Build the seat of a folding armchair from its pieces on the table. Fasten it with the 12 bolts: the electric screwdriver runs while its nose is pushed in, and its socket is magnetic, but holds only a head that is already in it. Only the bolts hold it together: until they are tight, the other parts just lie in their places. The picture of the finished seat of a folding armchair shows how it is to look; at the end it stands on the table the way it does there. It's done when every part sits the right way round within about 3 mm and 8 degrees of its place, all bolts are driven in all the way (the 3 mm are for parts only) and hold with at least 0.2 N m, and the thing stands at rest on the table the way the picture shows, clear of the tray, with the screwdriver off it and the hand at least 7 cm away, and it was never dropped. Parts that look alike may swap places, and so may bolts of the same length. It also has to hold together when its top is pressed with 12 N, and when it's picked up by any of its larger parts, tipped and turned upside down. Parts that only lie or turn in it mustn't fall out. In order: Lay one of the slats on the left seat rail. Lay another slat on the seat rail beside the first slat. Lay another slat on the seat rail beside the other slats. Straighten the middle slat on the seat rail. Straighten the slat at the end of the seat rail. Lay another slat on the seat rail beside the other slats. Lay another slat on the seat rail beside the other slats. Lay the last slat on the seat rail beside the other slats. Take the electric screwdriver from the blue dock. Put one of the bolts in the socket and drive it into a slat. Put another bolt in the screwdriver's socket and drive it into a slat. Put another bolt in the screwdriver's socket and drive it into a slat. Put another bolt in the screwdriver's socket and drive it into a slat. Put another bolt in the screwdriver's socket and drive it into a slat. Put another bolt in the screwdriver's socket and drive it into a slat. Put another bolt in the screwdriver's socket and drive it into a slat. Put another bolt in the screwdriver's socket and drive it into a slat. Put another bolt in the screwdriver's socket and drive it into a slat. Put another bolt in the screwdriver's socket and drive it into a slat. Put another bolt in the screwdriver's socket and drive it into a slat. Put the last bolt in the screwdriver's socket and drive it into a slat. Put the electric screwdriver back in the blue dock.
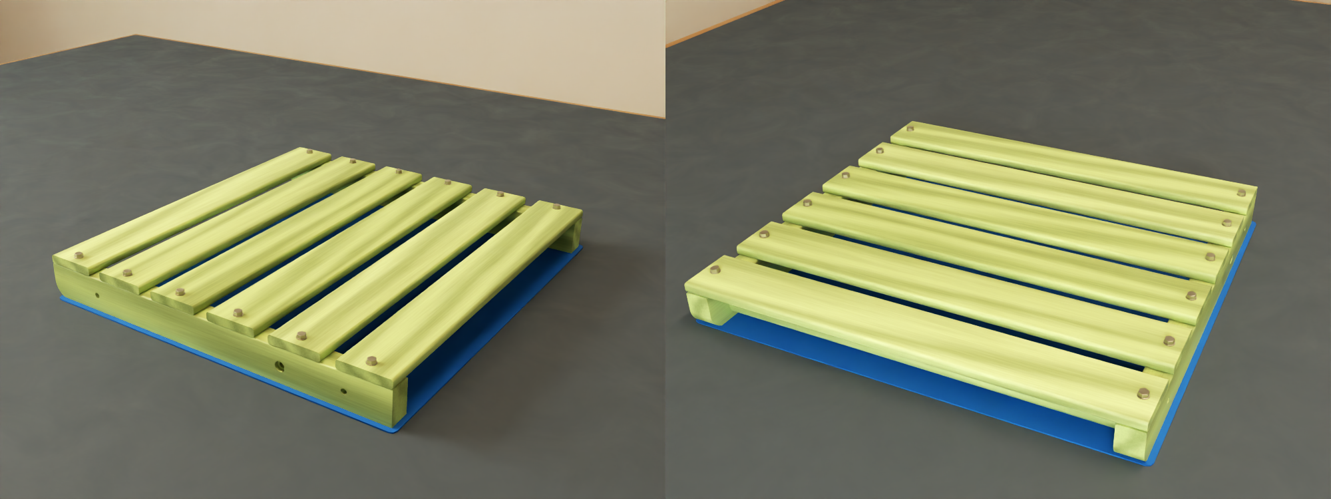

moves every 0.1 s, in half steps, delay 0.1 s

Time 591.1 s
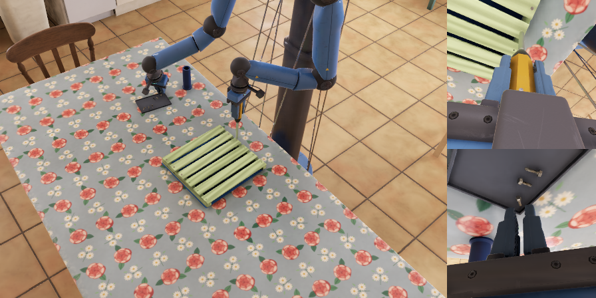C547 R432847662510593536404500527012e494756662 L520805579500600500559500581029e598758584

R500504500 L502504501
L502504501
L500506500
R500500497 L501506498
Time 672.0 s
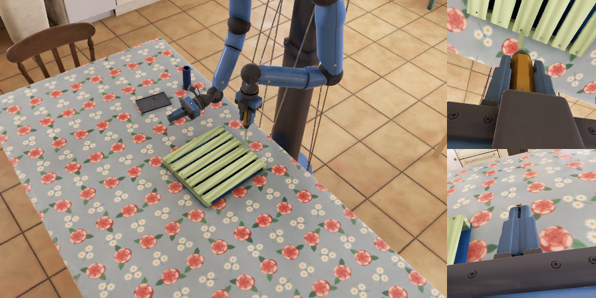C547 R447829596416518449448500586002e521759674 L527803570500600500422500562029e602757587

L415482527
L403480530
L403482533
L404482531
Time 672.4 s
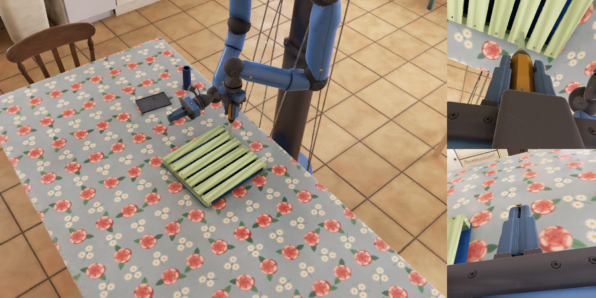C547 R447829596416518449448500586002e521759674 L508799576500600500422500562029e582760583

L404478528
L406476529
L406476532
L405476534
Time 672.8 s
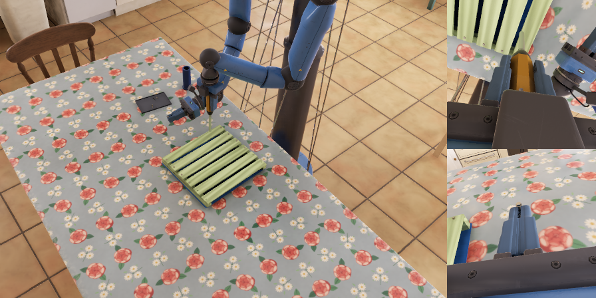C547 R447829596416518449448500586002e521759674 L489796582501600500422500562029e566758583

L403476533
L402478531
L400478533
L405478534
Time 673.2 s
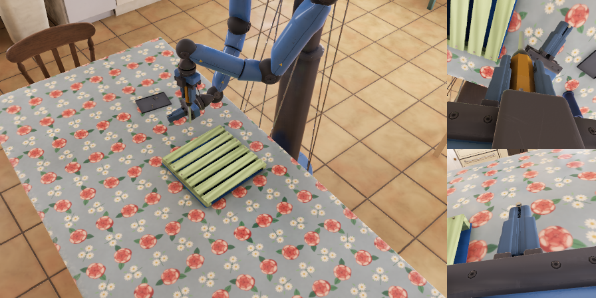C547 R447829596416518449448500586002e521759674 L465791590501600500422500562029e540749585

L410478530
L433486523
L463496512
L485504504
